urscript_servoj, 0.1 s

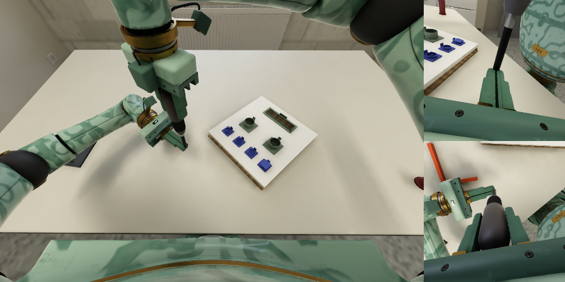R joints 117 -1 -85 91 -112 115 -90, 402 80 273, 0 0 -100, -58 -82 0, 34. L joints 58 38 -64 83 -74 103 -129, 408 88 105, -57 -80 -18, -82 58 0, 1. Torso joints 251. Base. Head 0 58. Camera 173 0 511, 53 0 -85, 0 -100 0
servoj([2.0428, -0.0164, -1.4897, 1.5957, -1.9610, 2.0108, -1.5624]) # right
rq_move(176) # right
servoj([1.0084, 0.6667, -1.1162, 1.4432, -1.2947, 1.7924, -2.2506]) # left
rq_move(252) # left
set_torso([0.251])
set_base([0.000, 0.000, 0.0000])
set_head([0.0002, 1.0129])

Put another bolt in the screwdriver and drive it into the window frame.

servoj([2.0417, -0.0150, -1.4876, 1.5970, -1.9611, 2.0089, -1.5611]) # right
rq_move(255) # right
servoj([1.0076, 0.6681, -1.1156, 1.4460, -1.2939, 1.7916, -2.2488]) # left
rq_move(204) # left
